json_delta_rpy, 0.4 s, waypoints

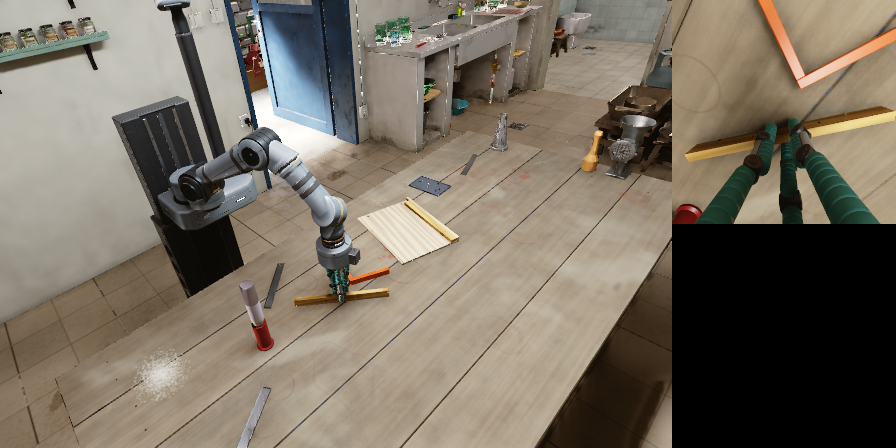R 616 133 786, 1 0 -100, 17 99 0, 21. Base. Camera 1297 -392 1657, -64 50 -58, 67 73 -10

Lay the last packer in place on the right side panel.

{"arm": {"position": {"x": 4.4, "y": -3.7, "z": 1.3}, "rotation": {"roll": 7.5, "pitch": 9.1, "yaw": 0.8}, "grip": 0.09}, "base": {"forward": 0.0, "left": 0.3, "turn_left": 0.0}}
